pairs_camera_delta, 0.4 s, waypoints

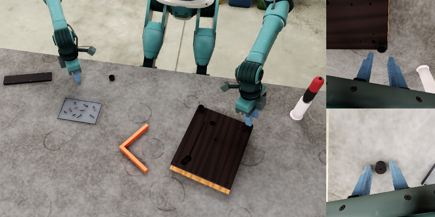R -347 -134 1332, 0 54 84, 35 79 -50, 35. L 300 34 1121, 22 67 71, 64 -65 41, 29. Base. Camera 1830, 0 -54 -84

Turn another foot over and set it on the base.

R: position x=+0 y=+0 z=+0 rotation rx=+0.0 ry=+0.3 rz=+0.0 grip=-26 | L: position x=+0 y=+1 z=+1 rotation rx=+0.1 ry=-0.1 rz=+0.0
